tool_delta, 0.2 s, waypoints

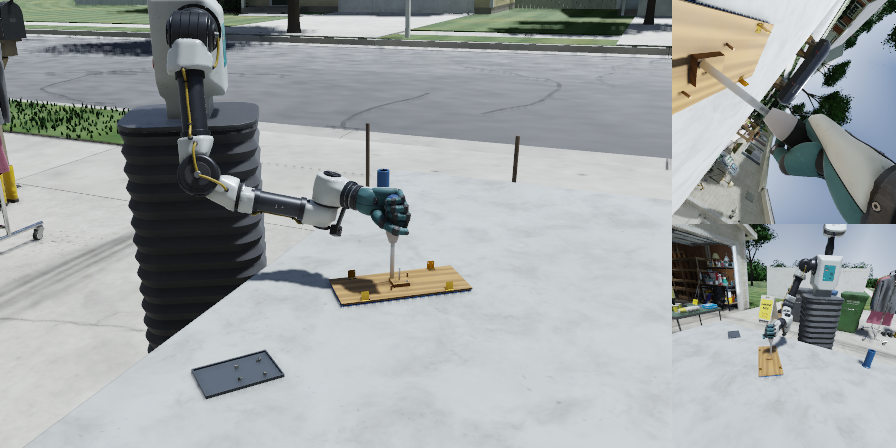R 140 523 1358, 34 10 -93, 93 10 35, 0, tips 35 63 103, 20 37 68, 5 34 69, -9 32 63, -22 32 60. Base. Camera 692, 0 35 94, 100 1 0

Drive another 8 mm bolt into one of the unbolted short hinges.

R502500500500499500500t500501499i501509487m500511493r499512491l501508487 B500500500
